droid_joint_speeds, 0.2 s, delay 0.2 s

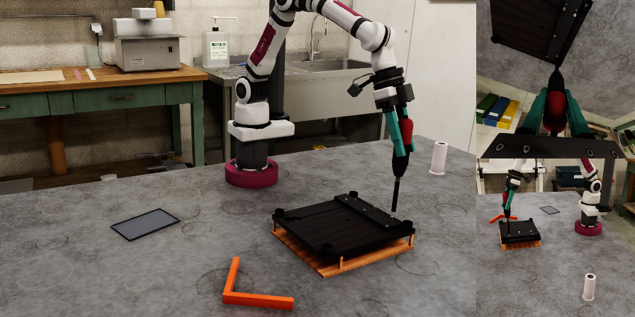R joints -14 26 88 -10 52 -23, 496 138 236, 35 14 -93, -37 93 0, 34. Camera 1182 -538 537, -87 36 -34, 38 92 0

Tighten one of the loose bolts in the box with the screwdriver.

[0.00, -0.01, 0.01, 0.00, -0.01, 0.00, 1.00]
